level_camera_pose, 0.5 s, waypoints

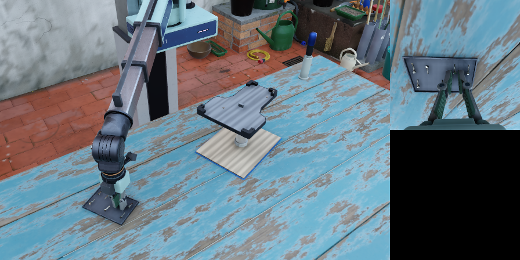R -232 860 663, -1 100 -2, 93 0 -38, 12. Base. Camera 878, 0 65 76, 100 0 0
R442715416499600498593500462012 B500500500

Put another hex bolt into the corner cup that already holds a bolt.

R442715416499600498593500462006
